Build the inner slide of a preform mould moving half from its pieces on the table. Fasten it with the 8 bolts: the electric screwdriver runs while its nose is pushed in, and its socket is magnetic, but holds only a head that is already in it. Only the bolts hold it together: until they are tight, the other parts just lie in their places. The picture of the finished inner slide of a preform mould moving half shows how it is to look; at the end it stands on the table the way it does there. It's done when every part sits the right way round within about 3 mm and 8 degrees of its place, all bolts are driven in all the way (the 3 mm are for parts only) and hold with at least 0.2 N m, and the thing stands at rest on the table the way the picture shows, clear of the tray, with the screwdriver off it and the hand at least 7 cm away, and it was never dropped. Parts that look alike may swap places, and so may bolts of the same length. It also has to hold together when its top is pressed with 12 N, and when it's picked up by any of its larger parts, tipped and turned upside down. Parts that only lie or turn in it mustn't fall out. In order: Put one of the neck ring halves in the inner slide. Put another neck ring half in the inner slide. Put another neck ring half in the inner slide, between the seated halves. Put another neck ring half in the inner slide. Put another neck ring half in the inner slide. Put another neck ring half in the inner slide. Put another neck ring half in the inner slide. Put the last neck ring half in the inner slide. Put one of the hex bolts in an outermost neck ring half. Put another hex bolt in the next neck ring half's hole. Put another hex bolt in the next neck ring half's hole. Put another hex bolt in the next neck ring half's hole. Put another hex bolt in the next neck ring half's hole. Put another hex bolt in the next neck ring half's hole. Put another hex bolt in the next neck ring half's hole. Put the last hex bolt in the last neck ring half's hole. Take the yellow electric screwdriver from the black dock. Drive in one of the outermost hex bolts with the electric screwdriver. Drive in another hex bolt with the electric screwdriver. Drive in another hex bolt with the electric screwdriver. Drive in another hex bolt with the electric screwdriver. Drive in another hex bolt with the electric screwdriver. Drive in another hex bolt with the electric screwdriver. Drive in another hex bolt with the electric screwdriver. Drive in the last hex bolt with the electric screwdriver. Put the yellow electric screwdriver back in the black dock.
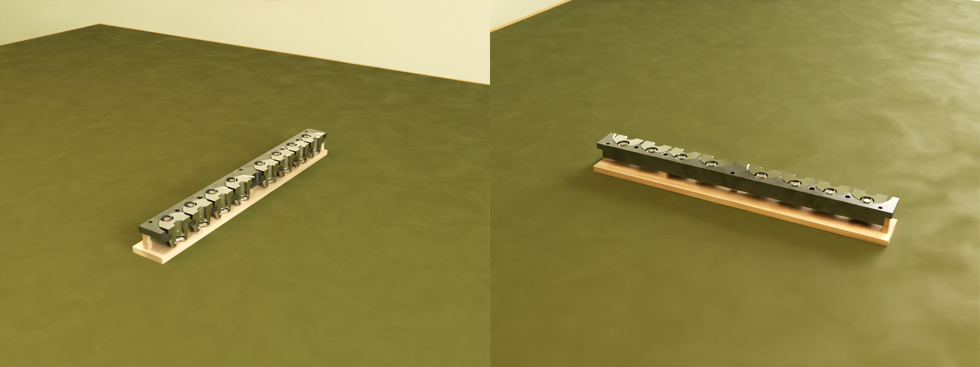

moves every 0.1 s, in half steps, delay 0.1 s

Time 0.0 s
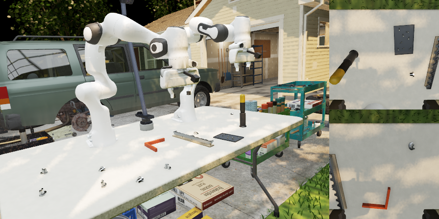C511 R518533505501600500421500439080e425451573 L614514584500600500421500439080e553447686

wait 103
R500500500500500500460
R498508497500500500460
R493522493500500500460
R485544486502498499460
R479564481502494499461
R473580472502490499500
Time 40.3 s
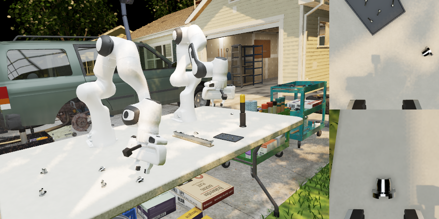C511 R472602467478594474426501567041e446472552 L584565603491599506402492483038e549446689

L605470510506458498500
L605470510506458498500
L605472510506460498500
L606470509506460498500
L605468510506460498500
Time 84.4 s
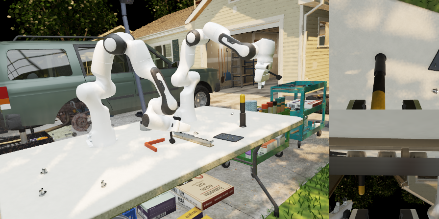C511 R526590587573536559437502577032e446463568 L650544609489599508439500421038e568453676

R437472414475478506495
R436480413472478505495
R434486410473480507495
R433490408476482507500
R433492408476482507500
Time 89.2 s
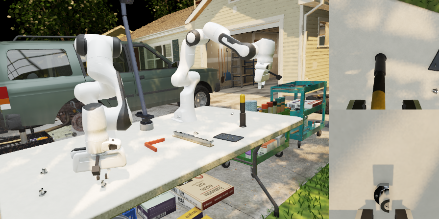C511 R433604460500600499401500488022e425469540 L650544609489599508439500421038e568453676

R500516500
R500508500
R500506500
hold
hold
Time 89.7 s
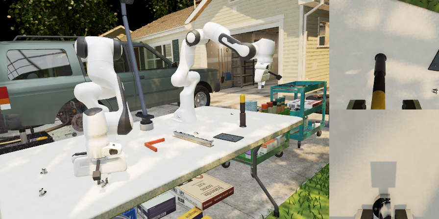C511 R433608460500600499401500488022e426472537 L650544609489599508439500421038e568453676

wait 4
R499500498
R499500498500500500495
R499500498
R500500500500500500495
R500500500500500500495
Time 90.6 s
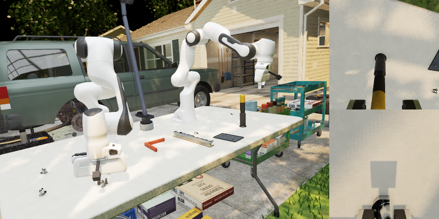C511 R433608460500600499401500488017e426472537 L650544609489599508439500421038e568453676

hold
R500500500500500500495
R500500500500500500496
hold
R500500500500500500497
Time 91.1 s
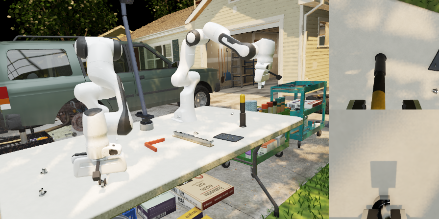C511 R433608460500600499401500488011e426472537 L650544609489599508439500421038e568453676

R500500500500500500497
R500500500500500500497
R500500500500500500497
R500500500500500500497
R500500500500500500497
R500500500500500500497
R500500500500500500497
R500500500500500500497
R500500500500500500497
R500500500500500500497
R500500500500500500497
R500500500500500500497
R500500500500500500497
R500500500500500500497
R500500500500500500497
R500500500500500500497
R500500500500500500497
R500500500500500500497
R500500500500500500497
R500500500500500500497
R500500500500500500497
R500500500500500500497
R500500500500500500497
R500500500500500500497
R500500500500500500497
R500500500500500500497
R500500500500500500497
R500500500500500500497
R500500500500500500497
R500494500500500500497 L494500499500500500505
R500482500500500500497e506490513 L482504495
R503464500500500500497 L466506487497502502500
R510444510503502498497 L443512474495504506500
R519430523510504493497 L423514464489508512500
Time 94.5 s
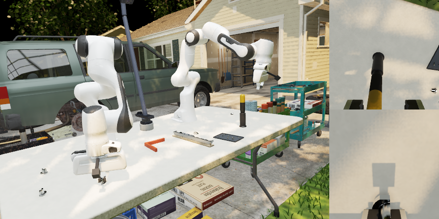C511 R433604460501600499401501488011e427470539 L647545608488599507439498421043e567453677

R538430547520506486497 L412516452484514519500
R552438566529508482500 L410516446477520523500
R558446579533508477500 L410518441471522528500
R560452582534508476500 L408518442465524530500
R563458583533506474497 L408518445462524529500
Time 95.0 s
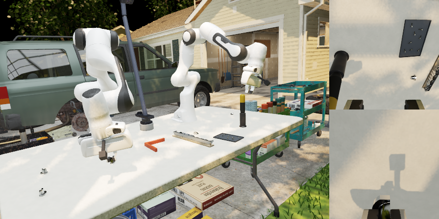C511 R443588473514598516401515495011e420459551 L625549595471596494431475432043e563451677

R567464585532506475497 L406518449459522529500
R565468586530506477497 L403518453459522529500
R567470588529504475497 L402516459457520525500
R568468587527504476497 L401516467454518525500
R568470587527504476500 L401516477451518524500
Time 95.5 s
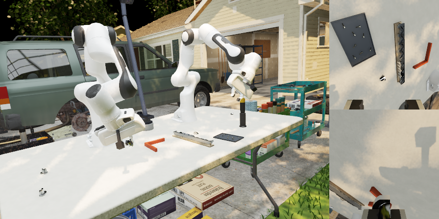C511 R460578495535585539407535507011e417454559 L599554582445579471430438464043e562452676

R568472587526504477497 L396516485450516523500
R568474587524504476497 L397514492449514521500
R571474587524504476497 L398512501449510521500
R570476585524504476500 L401512506448508520500
R568478587524504476500 L403510512447506518500
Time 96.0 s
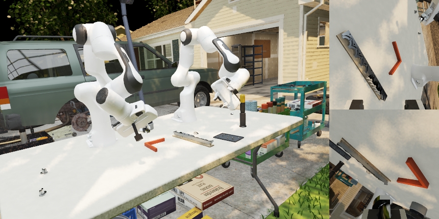C511 R478571517553566553416551520011e416451565 L572558578427548452442419506043e560452675

R568478587523504474497 L405510515448504517500
R570476585522506472497 L409508517450502516500e498510477
R570476585522506472500 L417508514453500513500
R571478584522506472500 L424506510462498512500
R571480584524506471500 L431504502471498511500
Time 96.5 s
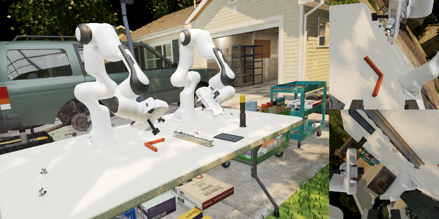C511 R496565540568540562431563535011e419450569 L548560582420513441454424546043e560453671

R571480584524508471497 L440502491483498507500
R570482583524510471497 L453500482492498503500
R574484580520508473497 L467500481
R572488574516508477497 L481500487
R564492563510506486497 L493500493
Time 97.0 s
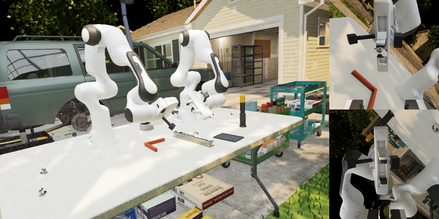C511 R515560561578510562451570552011e426453568 L534561579421500439457429556043e559455666

R551496548505504494497
R535498529502502496497
R520502518502500499497
R509502509500500500497
R504500502500500500497
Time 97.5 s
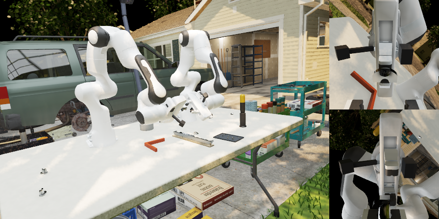C511 R526559572580501560457571556011e431455568 L533561578421500439457429556043e558455666

hold
R500500500
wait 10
L499498498
L495496493500502500500
R500500500500500500497 L490492485
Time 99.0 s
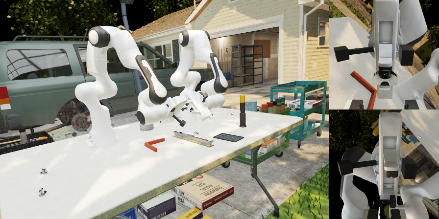C511 R527559572580501560457571556011e432455568 L533561578421500439457429556043e558455666

R500500500500500500497 L483492480
R500500500500500500497 L479494478
R500500500500500500497 L483498483
R500500500500500500497 L489500491502500499500
R500500500500500500497 L495500496
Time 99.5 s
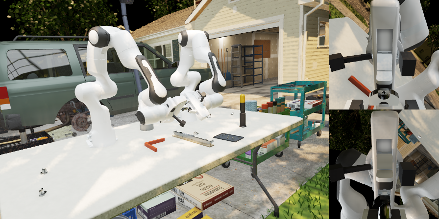C511 R527559572580501560457571556011e432455568 L529559574420500439457429556043e557456664

R500500500500500500497
R500500500500500500497
R500500500500500500497
R500500500500500500497
R500500500500500500497 L500500500500500500495
R500500500500500500497
R500500500500500500497 L500500500500500500495
R500500500500500500497
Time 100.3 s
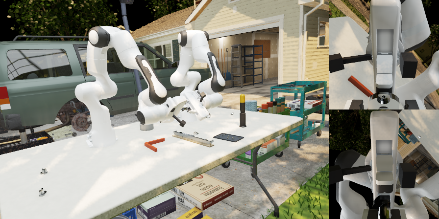C511 R527559572580501560457571556011e432455568 L528559573420501439457429556038e557456665

R500500500500500500497 L500500500500500500495
R500500500500500500497
R500498500500500500497 L500500500500500500495
R500498500500500500497
L500500500500500500495
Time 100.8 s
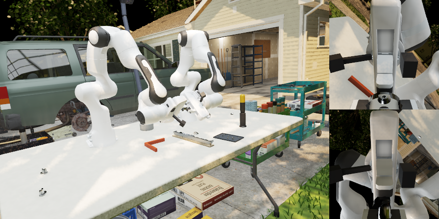C511 R527559572580501560457571556011e432455568 L528559573420501439457429556031e557456665

hold
L500500500500500500495
R500500500500500500497
R500500500500500500497 L500500500500500500504
R500500500500500500497
R500500500500500500497
R500500500500500500497
R500500500500500500497
R500500500500500500497
R500500500500500500497
R500500500500500500497
R500500500500500500497
R500500500500500500497
R500500500500500500497
R500500500500500500497
R500500500500500500497
R500500500500500500497
R500500500500500500497
R500500500500500500497
R500500500500500500497
R500500500500500500497
R500500500500500500497
R500500500500500500497
R500500500500500500497
R500500500500500500497
R500500500500500500513
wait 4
R494500495 L506500505
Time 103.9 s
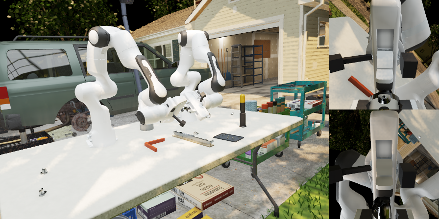C511 R527559572580501560457571556024e432455568 L528559573420501439457429556031e557456665

R482500485500500500520 L516500513
R462500470 L525502522502504499500
R440502457 L526504526508510497500
R423504449502500503500 L520506528517518493500
R411506450503500508500 L511510529527526486500
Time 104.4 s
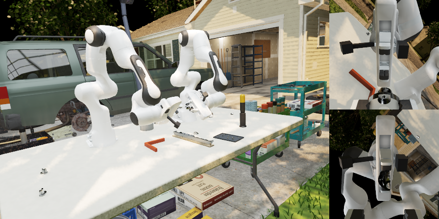C511 R517559565580501560457570557044e428454567 L533560578418504443458427555031e558455666

R406506453502498510500 L504512527533532481500
R403508456500498514500 L498514526537536476500
R401508457499498516500 L494516523536536472500
R400510458497498520500 L490518524537536469500
R399512461496498522500 L488518525535534466500
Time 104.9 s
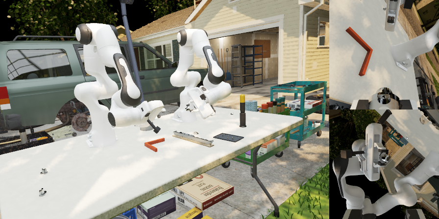C511 R492561553580510560449565557044e418451568 L533564585409534474458420543031e556453670

R400512462494498523500 L484520526531534461500
R400510462493498522500 L481522525526532457500
R399510461492498523500 L480524527522532455500
R399510461491498526500 L478526525518530453500
R399510464490498527500 L476528524514530451500
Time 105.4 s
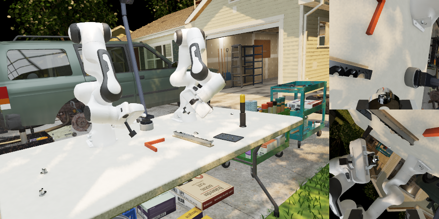C511 R466564543575530559436556553044e408447573 L529569592426566511441428537031e551452671

R397510465490500527500 L474528526508528448500
R398510462488500528500 L474530526500528448500
R399510461486500529500 L472534522492530450500
R399510461486500529500 L472536522486530452500
R398512462485500530500 L471538521478530454500
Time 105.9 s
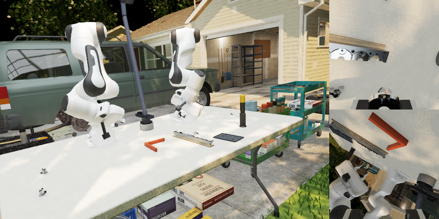C511 R439566534566553554425544549044e400446581 L523578598466591526426458552031e544450673

R395512462485500530500 L471542518470530460500
R395510462484500533500 L473544514468530469500
R396510460483500534500 L475542510471526479500
R396510460480502534500 L481544508475520488500
R398512462478502535500 L487548506482514495500
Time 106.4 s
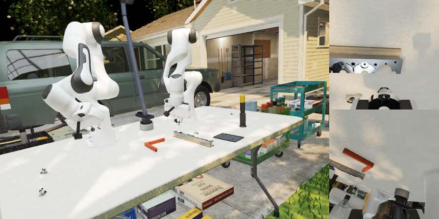C511 R412569524548576544415528545044e396445586 L517588602499600506434495575031e538450673

R396512460479502537500 L492542506492508499500
R396510460478502538500 L495532503
R394510460478502535500 L497518500
R394508460479502532500 L500510500
R396510460482502527500
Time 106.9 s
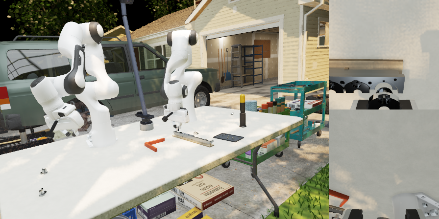C511 R385572514523593527410510543044e395445588 L516597603500600500438500579031e537454665

R398508459484502523500
R410508466490502517500
R427506473492500510500
R445506480495500506500
R459504483
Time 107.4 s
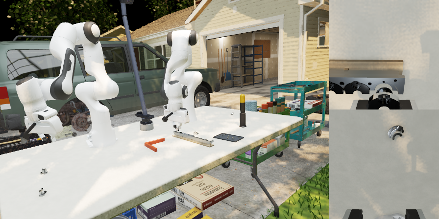C511 R362573506510598517410501544044e393446581 L516597603500600500438500579031e537454665

R475502488
R489500495
hold
hold
hold
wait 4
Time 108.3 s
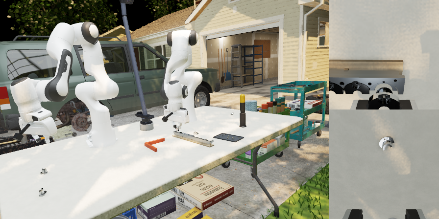C511 R357574504509598516410501544044e392447577 L516597603500600500438500579031e537454665

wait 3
L505502504
L510506508498502501500
L512514506
L507524507
L503524505
L501518502
